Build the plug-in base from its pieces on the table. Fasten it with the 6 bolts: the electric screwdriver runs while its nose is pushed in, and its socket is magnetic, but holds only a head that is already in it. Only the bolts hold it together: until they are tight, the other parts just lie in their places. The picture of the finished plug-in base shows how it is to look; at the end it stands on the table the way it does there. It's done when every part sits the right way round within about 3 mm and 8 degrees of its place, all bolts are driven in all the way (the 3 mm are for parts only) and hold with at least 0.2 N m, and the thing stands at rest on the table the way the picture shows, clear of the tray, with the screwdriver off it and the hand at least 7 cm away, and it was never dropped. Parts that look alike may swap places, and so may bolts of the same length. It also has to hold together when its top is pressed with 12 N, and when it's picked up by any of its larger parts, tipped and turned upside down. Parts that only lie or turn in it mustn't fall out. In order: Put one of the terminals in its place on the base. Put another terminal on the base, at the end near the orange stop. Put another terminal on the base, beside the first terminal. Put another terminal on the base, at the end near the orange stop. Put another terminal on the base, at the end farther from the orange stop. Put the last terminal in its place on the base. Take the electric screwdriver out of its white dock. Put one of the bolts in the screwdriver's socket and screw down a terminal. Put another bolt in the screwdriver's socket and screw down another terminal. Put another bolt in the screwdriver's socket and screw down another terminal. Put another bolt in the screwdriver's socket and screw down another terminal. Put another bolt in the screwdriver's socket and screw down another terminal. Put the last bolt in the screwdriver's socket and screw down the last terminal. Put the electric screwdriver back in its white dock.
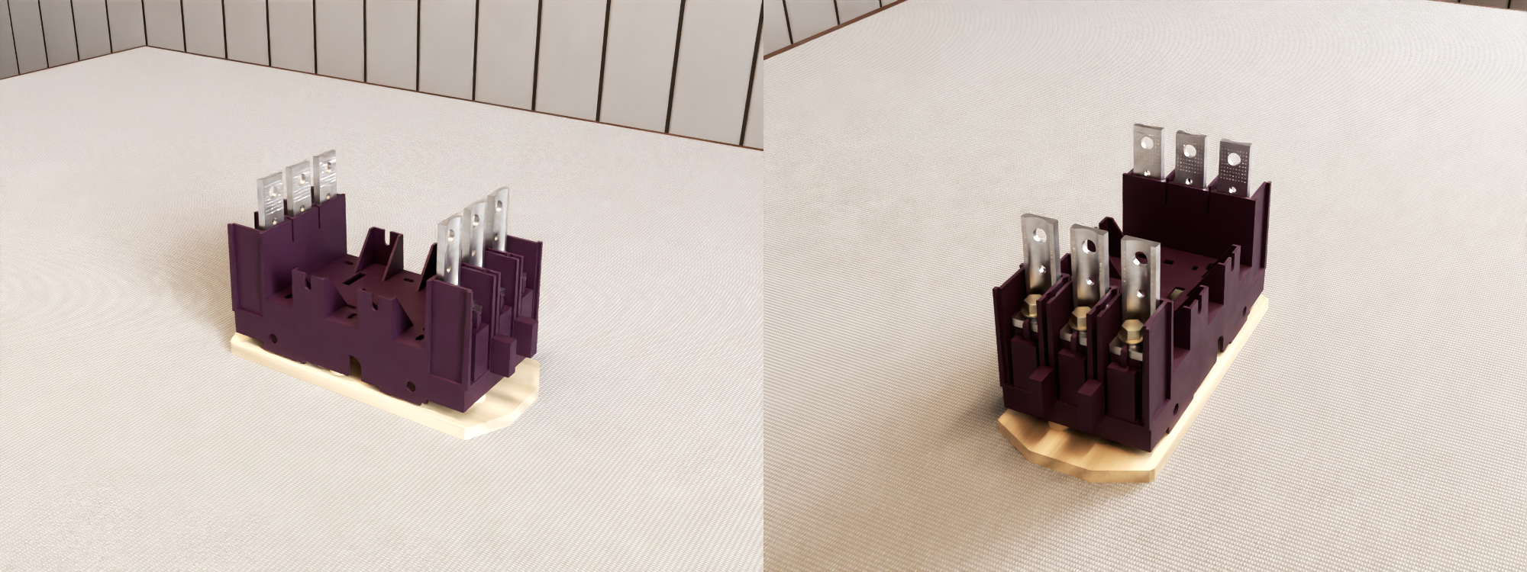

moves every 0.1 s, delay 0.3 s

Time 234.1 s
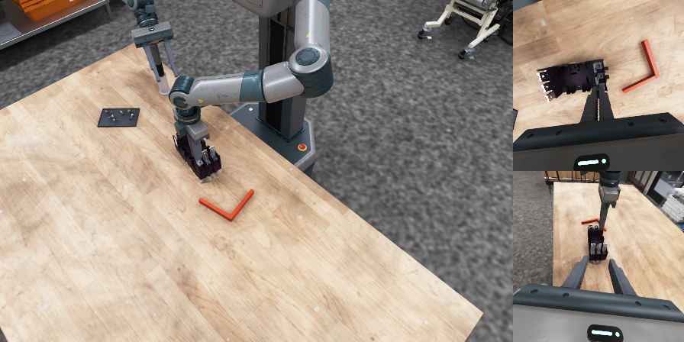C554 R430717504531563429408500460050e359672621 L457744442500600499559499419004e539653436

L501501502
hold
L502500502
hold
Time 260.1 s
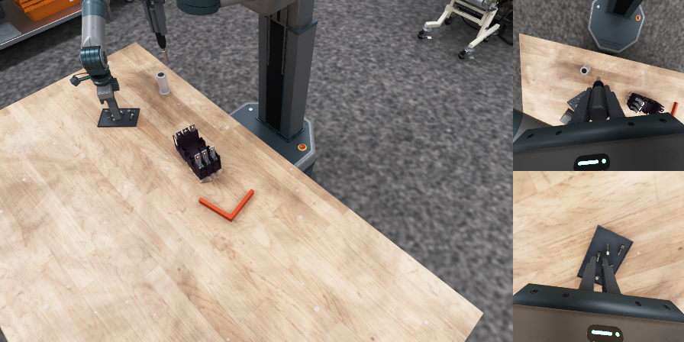C554 R372767509500600501474499596013e368676591 L422694537501600500591499458029e472619470

R501505500
hold
hold
R501501501500500500487
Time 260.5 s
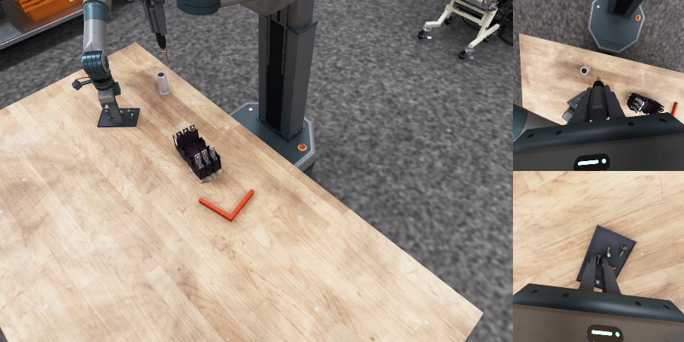C554 R372771509500600501475499597013e369678590 L422694537501600500591499458029e472619470

hold
hold
L501498500
hold
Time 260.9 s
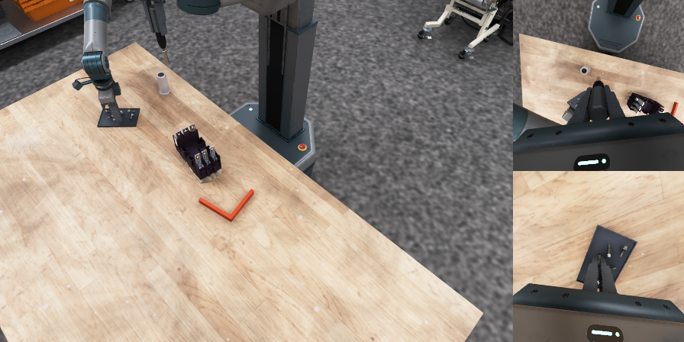C554 R372771508500600500475500597005e369678590 L422694538500600500591499458029e472619470

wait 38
R501499501 L501498498
R501495501 L499498494500502500500
R501486501500499500500 L496498486500504500500
R502474499498498500500 L493498475500507500500
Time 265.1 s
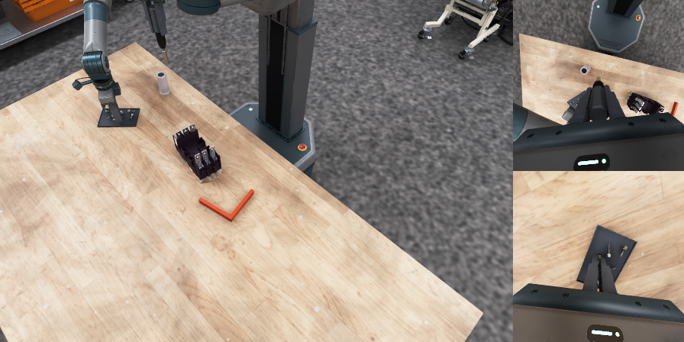C554 R372771508500600500475500597005e369678590 L422694537500600500591499458029e472619470

R505466495494493499500 L490497463500510501500
R511466489486484496500 L486497451500514501500
R517472484479475494500 L483497442500517501500
R522479480473469493500 L481498435500518500500
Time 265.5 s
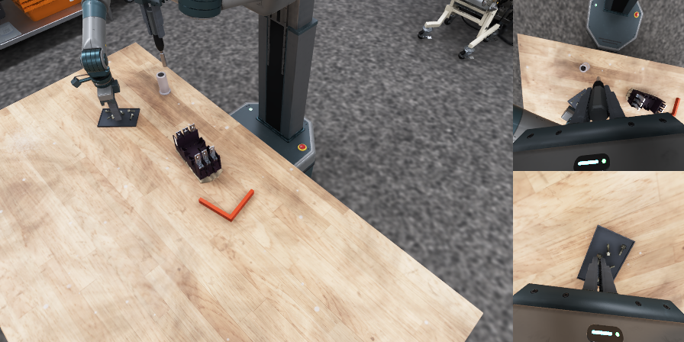C554 R372767508500600499474501597005e369677591 L420694533501600500589499454029e473620468

R524484478469466494500 L480498433499519500500
R525485478467465496500 L480499432499519500500e516510486
R525485477464465498500 L480499432499519500500
R525485477462466501500 L480500433499519500500
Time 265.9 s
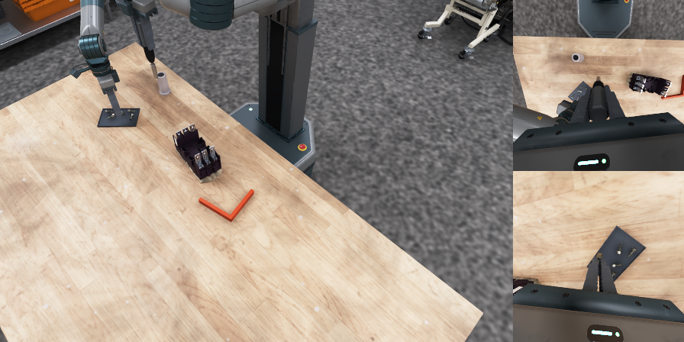C554 R377759504509597479451522584005e365674599 L415694515500600500579500439029e479623462

R525485477461468503500 L481499434499519501500
R525484477460470505500 L481499437499518501500e503507496
R524484478459473507500 L484500444499516501500
R523483479459476509500 L487502455499512500500
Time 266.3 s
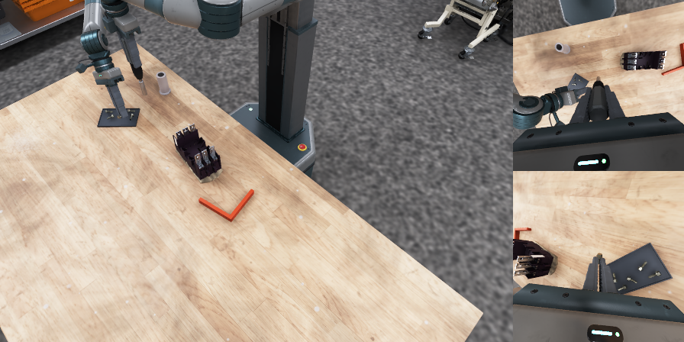C554 R384755496524584451426549547005e364681612 L408694494501600500565500424029e484627458

R522483481459479511500e533562518 L491506468499509500500
R522483482458482513500e548576514 L495507481
R522483483457485514500e562585507 L499508491
R521484484457488515500e571584499 L501505497500501501500
